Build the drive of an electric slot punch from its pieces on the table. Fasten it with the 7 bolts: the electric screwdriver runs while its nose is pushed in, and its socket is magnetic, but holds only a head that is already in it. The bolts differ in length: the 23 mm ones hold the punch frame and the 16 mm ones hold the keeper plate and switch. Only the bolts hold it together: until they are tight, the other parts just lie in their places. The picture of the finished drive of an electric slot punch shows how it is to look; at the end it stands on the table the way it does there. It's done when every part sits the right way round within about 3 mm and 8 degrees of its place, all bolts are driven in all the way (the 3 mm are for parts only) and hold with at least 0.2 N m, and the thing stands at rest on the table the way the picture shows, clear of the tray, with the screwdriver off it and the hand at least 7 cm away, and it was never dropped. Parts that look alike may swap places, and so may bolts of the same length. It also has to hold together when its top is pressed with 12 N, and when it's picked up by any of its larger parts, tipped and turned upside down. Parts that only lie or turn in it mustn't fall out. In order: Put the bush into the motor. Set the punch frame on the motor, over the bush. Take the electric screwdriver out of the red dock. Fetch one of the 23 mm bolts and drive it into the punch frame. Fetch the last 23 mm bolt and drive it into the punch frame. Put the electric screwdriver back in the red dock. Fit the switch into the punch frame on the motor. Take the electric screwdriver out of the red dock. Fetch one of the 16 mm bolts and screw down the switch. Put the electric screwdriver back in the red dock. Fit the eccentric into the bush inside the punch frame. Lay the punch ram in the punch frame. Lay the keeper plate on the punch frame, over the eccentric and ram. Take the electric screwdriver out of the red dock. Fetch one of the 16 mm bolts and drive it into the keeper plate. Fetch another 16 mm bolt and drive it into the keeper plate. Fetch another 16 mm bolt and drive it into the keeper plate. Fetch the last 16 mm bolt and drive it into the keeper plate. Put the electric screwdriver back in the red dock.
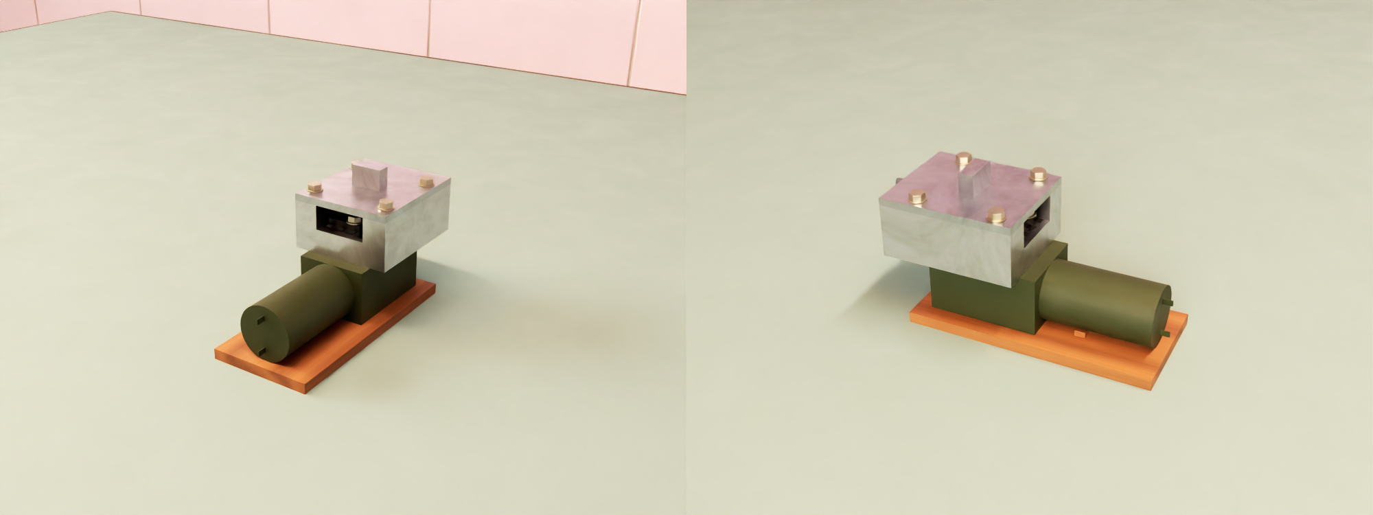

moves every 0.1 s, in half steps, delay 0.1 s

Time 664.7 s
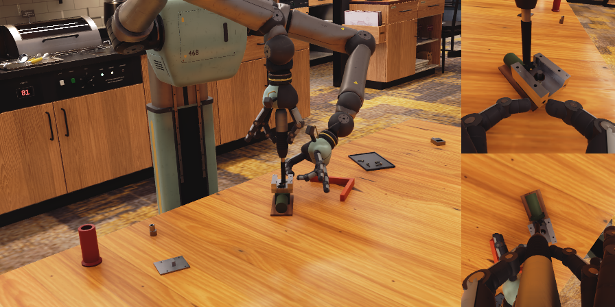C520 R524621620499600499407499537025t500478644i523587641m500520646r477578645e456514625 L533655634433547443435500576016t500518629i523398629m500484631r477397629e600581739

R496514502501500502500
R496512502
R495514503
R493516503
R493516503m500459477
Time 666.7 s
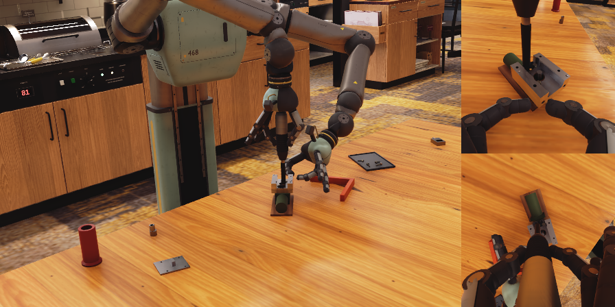C520 R524623620499600499407500538024t500478644i523587641m500520646r477578645e457516625 L533655634433547443435500576016t500518629i523398629m500484631r477397629e600581739

hold
hold
hold
hold
hold
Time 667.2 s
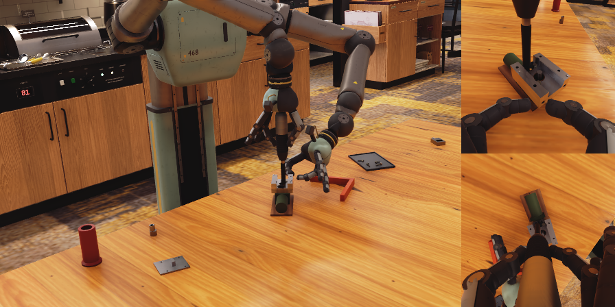C520 R524623620499600499407499538024t500478644i523587641m500520646r477578645e457516625 L533655634433547443435500576016t500518629i523398629m500484631r477397629e600581739

Re492580460
R495518503
hold
R494518505
R494518505
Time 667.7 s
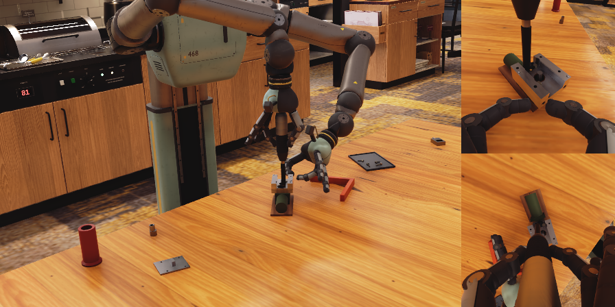C520 R524623620499600500407499537024t500478644i523587641m500520646r477578645e455524620 L532655634433547443435500576016t500518629i523398629m500484631r477397629e600581740

hold
R495520503
hold
hold
hold
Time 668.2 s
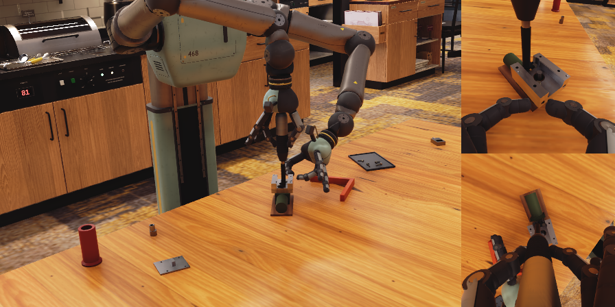C520 R524624620499600499407499537024t500478644i523587641m500520646r477578645e455525620 L533655634433547443435500576016t500518629i523398629m500484631r477397629e600581740

hold
R493520503
hold
hold
hold
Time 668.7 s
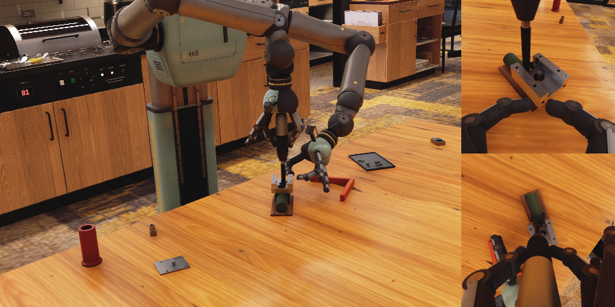C520 R524624620499600499407499537025t500478644i523587641m500520646r477578645e455525620 L533655634433547443435500576016t500518629i523398629m500484631r477397629e600581740

hold
hold
hold
hold
hold
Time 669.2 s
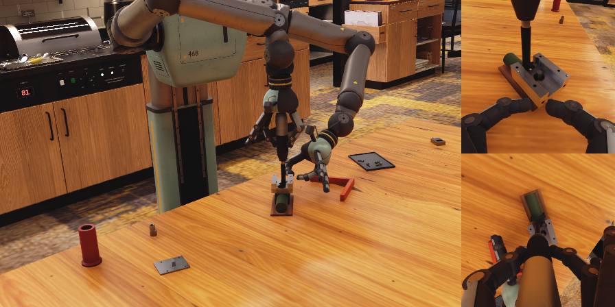C520 R524624620499600499407499538025t500478644i523587641m500520646r477578645e455525620 L533655634433547443435500576016t500518629i523398629m500484631r477397629e600581740

hold
hold
hold
hold
hold
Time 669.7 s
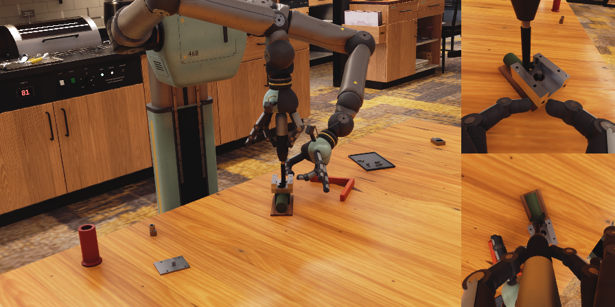C520 R524624620499600499407499538025t500478644i523587641m500520646r477578645e455525620 L533655634433547443435500576016t500518629i523398629m500484631r477397629e600581739

hold
hold
hold
hold
hold
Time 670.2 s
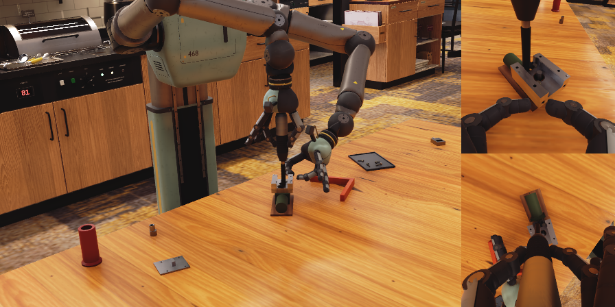C520 R524624620499600499407499538025t500478644i523587641m500520646r477578645e455525620 L533655634433547443435500576016t500518629i523398629m500484631r477397629e600581740

hold
hold
hold
hold
hold
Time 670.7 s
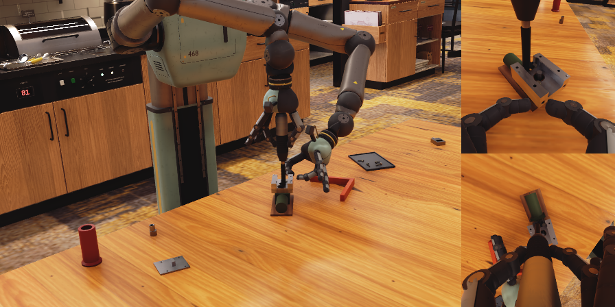C520 R524624620499600499407499538025t500478644i523587641m500520646r477578645e455525620 L533655634433547443435500576016t500518629i523398629m500484631r477397629e600581740

hold
hold
hold
hold
hold
